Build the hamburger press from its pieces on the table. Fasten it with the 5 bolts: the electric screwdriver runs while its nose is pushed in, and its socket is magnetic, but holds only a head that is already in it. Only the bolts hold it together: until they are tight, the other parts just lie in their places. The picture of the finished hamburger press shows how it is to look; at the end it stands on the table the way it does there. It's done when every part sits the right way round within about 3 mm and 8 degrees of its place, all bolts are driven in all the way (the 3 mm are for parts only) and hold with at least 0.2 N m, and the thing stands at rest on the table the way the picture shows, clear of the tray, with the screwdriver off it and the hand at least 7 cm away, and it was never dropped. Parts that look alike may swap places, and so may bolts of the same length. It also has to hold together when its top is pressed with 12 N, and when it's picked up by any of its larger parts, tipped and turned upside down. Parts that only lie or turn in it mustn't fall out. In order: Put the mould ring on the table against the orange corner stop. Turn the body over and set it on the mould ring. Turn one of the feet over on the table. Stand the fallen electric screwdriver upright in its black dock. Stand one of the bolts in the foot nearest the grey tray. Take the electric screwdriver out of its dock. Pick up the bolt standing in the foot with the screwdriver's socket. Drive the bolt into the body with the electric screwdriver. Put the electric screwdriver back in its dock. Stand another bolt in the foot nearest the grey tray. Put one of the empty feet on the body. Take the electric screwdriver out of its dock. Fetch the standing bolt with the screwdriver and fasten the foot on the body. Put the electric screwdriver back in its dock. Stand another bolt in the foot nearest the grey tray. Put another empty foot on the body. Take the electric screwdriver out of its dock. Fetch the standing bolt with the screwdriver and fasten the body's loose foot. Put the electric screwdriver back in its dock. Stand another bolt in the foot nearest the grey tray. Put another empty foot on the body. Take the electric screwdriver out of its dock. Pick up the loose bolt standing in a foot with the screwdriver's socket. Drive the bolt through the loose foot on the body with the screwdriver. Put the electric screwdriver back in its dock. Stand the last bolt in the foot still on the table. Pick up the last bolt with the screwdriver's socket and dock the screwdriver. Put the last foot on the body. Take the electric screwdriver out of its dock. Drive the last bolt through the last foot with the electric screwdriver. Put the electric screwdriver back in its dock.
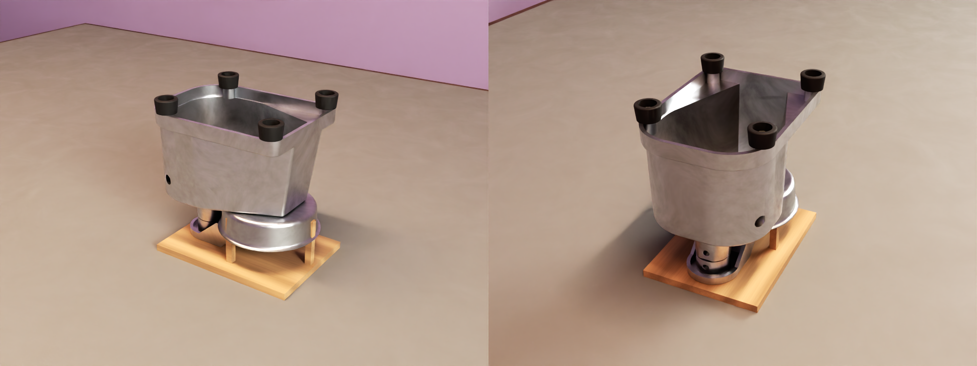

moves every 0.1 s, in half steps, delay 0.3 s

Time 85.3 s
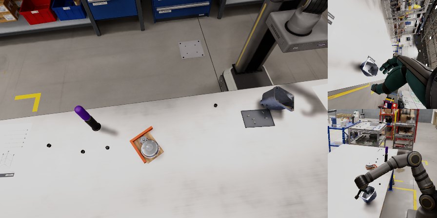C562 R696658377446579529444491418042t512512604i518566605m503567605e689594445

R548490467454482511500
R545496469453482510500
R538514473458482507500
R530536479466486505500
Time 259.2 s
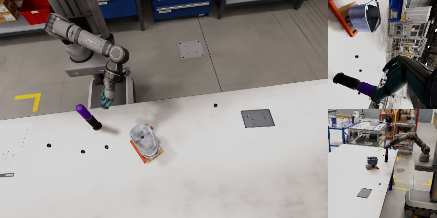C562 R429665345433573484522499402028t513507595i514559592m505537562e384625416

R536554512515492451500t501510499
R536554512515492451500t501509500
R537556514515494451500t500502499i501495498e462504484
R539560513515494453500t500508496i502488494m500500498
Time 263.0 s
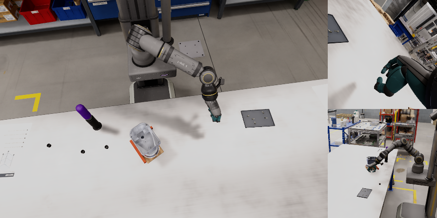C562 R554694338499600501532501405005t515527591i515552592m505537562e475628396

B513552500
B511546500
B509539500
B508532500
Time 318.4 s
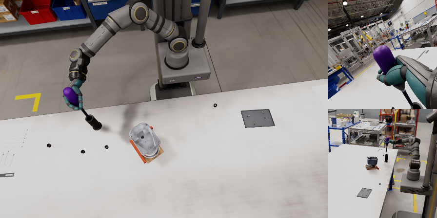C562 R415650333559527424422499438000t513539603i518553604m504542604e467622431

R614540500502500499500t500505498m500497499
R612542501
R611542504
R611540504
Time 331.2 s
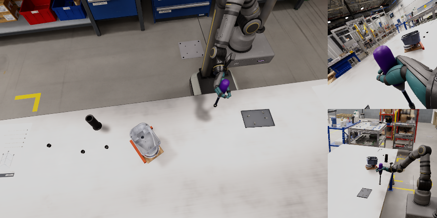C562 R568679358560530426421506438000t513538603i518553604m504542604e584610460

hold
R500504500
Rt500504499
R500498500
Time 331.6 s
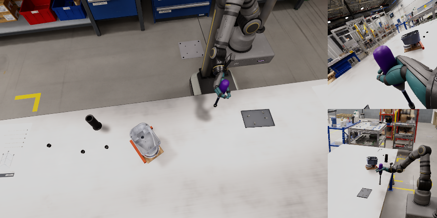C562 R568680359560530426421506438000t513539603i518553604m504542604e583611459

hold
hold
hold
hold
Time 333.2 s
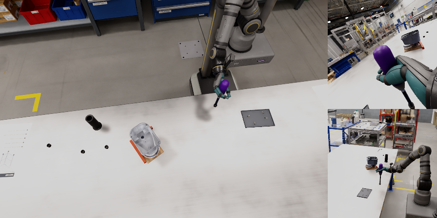C562 R568680359561530426422505438000t514538603i518553604m504542604e583611459

R505500509503452501500
R503500510500452500500
R503500510500452500500
R501500511500452500500
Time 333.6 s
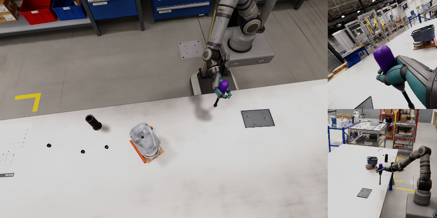C562 R569680360575530442437506422000t514538603i518553604m504542604e577614459

R501500511500452500500
R501500511500452500500
R501500511500452500500
R500500509500452500500
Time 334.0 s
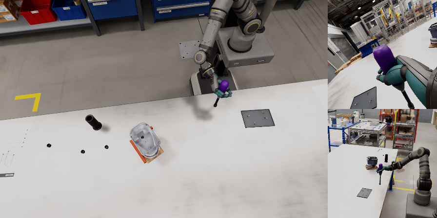C562 R569680362588530463460506409000t514538603i518553604m504542604e571619457

R500498509501454502500
R499498510500454500500
R499500510500454500500
R499500510500452500500
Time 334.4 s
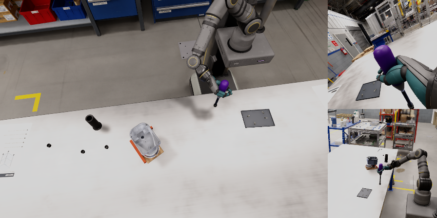C562 R570680364595530487485506401000t514538603i518553604m504542604e566625452

R498498508500452500500
R498498508501452502500
R496500509500452500500
R497500506500462500500
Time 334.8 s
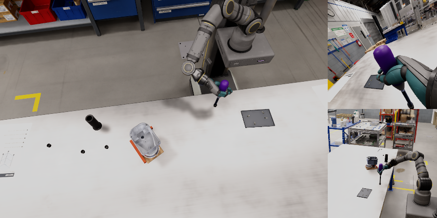C562 R570680367595530511510506401000t514538603i518553604m504542604e562633446

hold
hold
hold
hold
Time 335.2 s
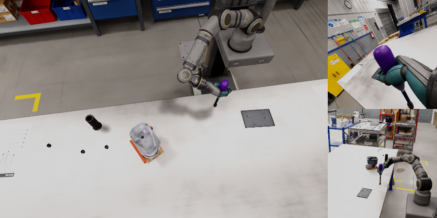C562 R569680369589530535535506407000t514538603i518553604m504542604e561642438

hold
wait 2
R501498502
R504498503
R505496504
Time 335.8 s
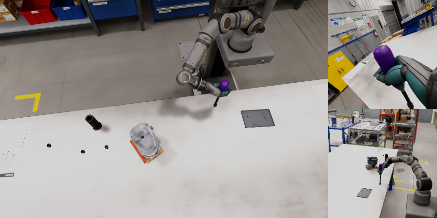C562 R569680369587530539539506408000t514538603i518553604m504542604e561644436

hold
hold
hold
hold
hold
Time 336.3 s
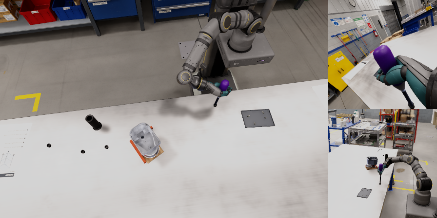C562 R569680369587530539539506408000t513538603i518553604m504542604e561643437

R500496500
hold
R500498500
R500500500
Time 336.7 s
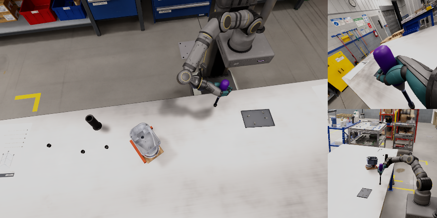C562 R569680370587530539539506408000t513538603i518553604m504542604e561643437

R500502500
R500504500
hold
R500496500
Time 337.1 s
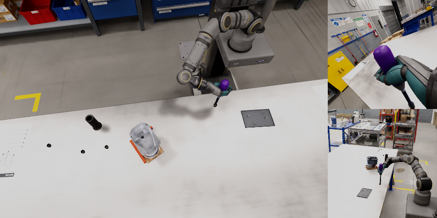C562 R569680370587530539539506408000t513538603i518553604m504542604e561643437

R500490500
R500484500
R502480499
R504478495
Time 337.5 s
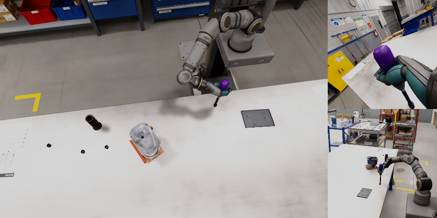C562 R569680370587530539539506408000t514538603i518553604m504542604e561643437

R509478491
R512482489
R515488490
R513492491
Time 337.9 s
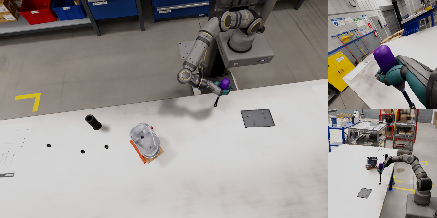C562 R569678369587530539539506408000t514538603i518553604m504542604e561642437

R511492494
R507494496
R504496498
hold
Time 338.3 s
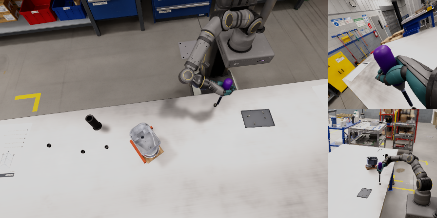C562 R571676368587530539539506408000t514538603i518553604m504542604e562641437

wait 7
Rm500498500
Ri499499499
hold
Rm500498499
Ri500499500
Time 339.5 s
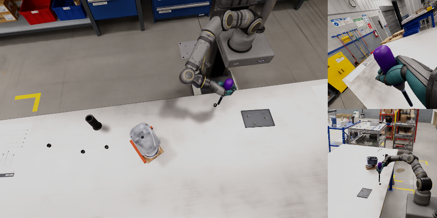C562 R572675367587530539539506408000t513538603i518553604m504542604e562641436

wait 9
Rt499504498
hold
hold
Rm500497499
hold
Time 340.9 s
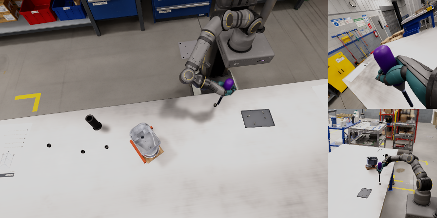C562 R572675367587530539539506408000t513539603i518553603m504542604e562641436

hold
hold
hold
hold
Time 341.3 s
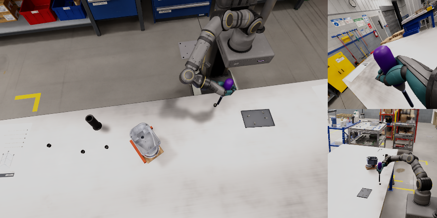C562 R572675367587530539539506408000t513539603i518553603m503542604e562641436

R498500501
R496502505
R492506507
R490510510498500501500
R490512510
R488512511
R490510507
R496510505
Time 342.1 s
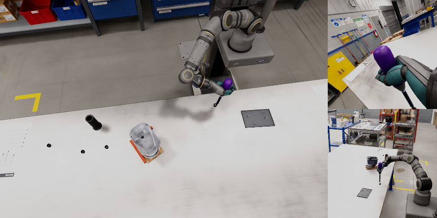C562 R571676368587530539539506408000t513539603i518553603m503542604e562641437

R498506501m500497498
hold
hold
Rt500504499m500498499
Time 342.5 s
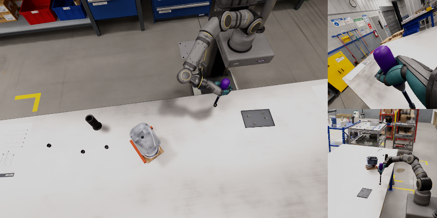C562 R569679370587530539539505408000t513539603i518553603m503542604e561642437

hold
hold
hold
hold
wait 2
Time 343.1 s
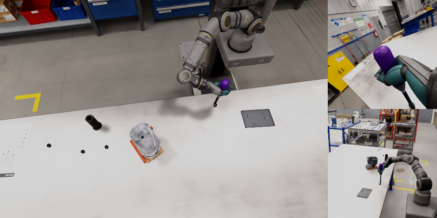C562 R569679370587530539539505408000t513538603i518553603m503541603e561643437

hold
R502498499
hold
R502500499
R500502500
R500504500t499505498
hold
R502496499
hold
Rt500504499
hold
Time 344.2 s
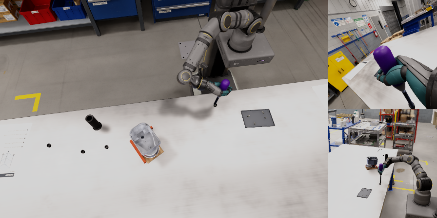C562 R569680370587530539539505408000t513539603i518553603m503541603e561643437

R500498500
hold
hold
hold
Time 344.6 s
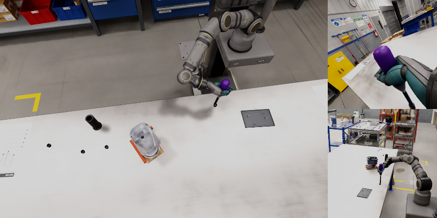C562 R570679370587530539539505408000t513539603i518553603m503541603e561642437

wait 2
R500500500
R499500498498506501500
R500500496498520501500
R502500495498534501500
R502500492499544503500
R502500492501548502500
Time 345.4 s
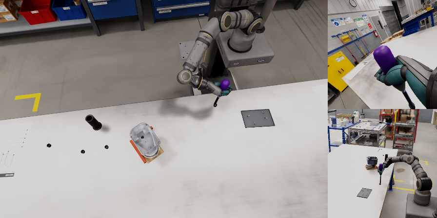C562 R570680370587530538539505408000t513539603i518553603m503541603e561643437

R501500490501548502500
R501500490500548500500
R501500490498548501500
R501500490499548503500
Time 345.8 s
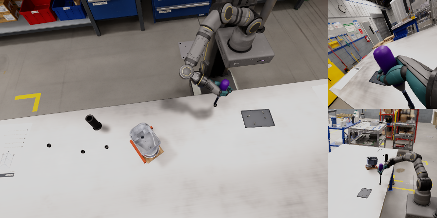C562 R570680368593530520519505402000t513539603i518553603m503541603e562635444

R501500490501548502500
R501500488501548502500
R501500488500546500500
R499500489500546500500
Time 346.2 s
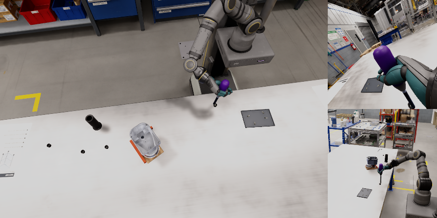C562 R570680366595530495493504400000t513539603i518553603m503541603e565627451

R497500490500548500500
R497500490501548502500
R497502490501548502500
R497502490501548502500
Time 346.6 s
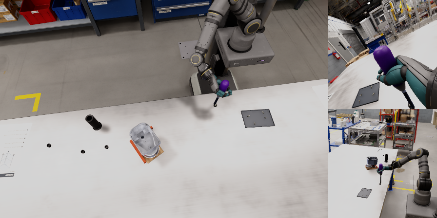C562 R570680363591530471468505405000t513539603i518553603m503541603e569621456

R495502491500548500500
R495500491500548500500
R495500491500546500500
R493500492501540502500
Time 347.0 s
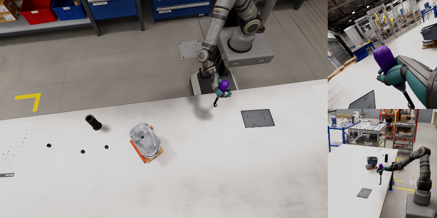C562 R569680361580530448444505417000t513539603i518553603m503541603e575616459

R497500495501528502500
R498500496
hold
Rt499505498
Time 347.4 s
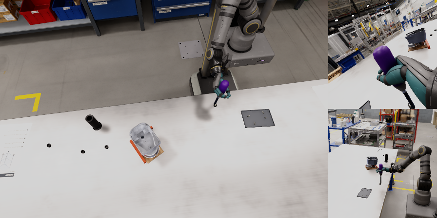C562 R568681359565530430425505434000t513539603i518553603m503541603e580612460

hold
Re530492475
Rm501498499
Rt499504499
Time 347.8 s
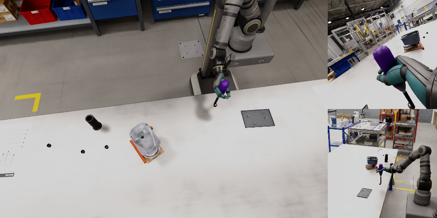C562 R567681359560530426421504439000t513539603i518553603m503541603e582611459

R505498497
R510496497
R512496496
R512496496
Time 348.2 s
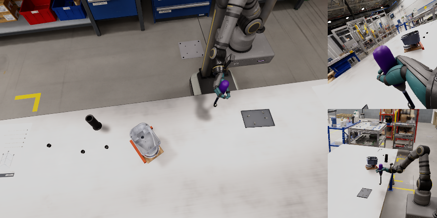C562 R568681359560531426421504438000t513539603i518553603m503542604e586610456

hold
hold
R496498500
R492498502
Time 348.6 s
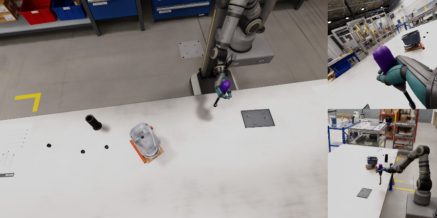C562 R569681358560530426421504439000t513538603i518553603m504542604e587610456

R490498503502500499500
hold
hold
R499502498t500505498
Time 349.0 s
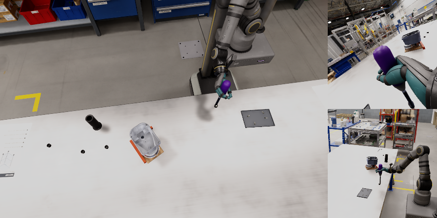C562 R569680358560530426421504438000t513538603i518553603m504542604e587610456

R499504498
hold
R500498500
R502492499
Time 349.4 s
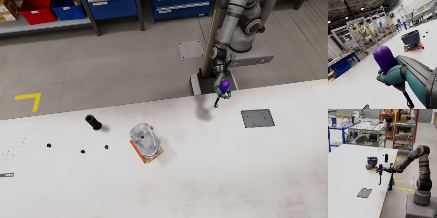C562 R568680359560530426421505439000t513538603i518553603m504542604e587610456

R502488499t499504499
R501482497
R498480496
R494478494t499505498
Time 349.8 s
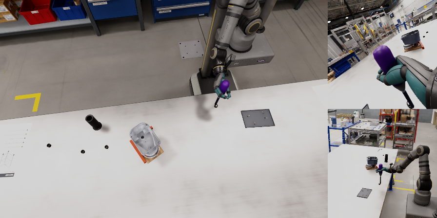C562 R568681359560530426421505439000t513539603i518553603m504542604e587610456

R493480490
R491486487
R492490486
R493494488
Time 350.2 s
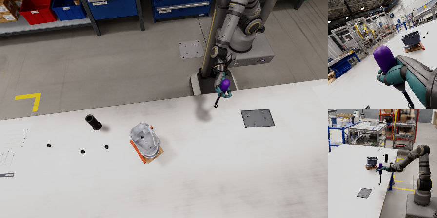C562 R568678358560530426421505439000t513539603i518553603m504542604e588609457

R495494491
hold
R499498498501500502500
hold
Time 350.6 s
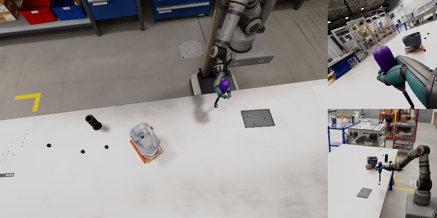C562 R567676356560530426421505438000t513539603i518553603m504542604e588609456

hold
hold
Rt499504499m500497499
hold
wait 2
